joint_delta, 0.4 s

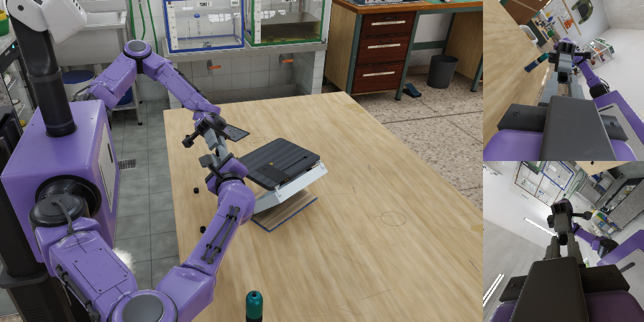R joints 87 65 87 125 11 -35 46, 409 -12 301, 0 100 0, -71 0 -71, 18. L joints 127 58 44 125 49 -44 -70, 410 25 301, 0 -100 0, -71 0 71, 23. Torso joints 681. Base. Camera 292 -844 827, 17 82 -55, 98 -22 -1

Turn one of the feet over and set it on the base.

R500500500500500500500494 L487487517501513516482500
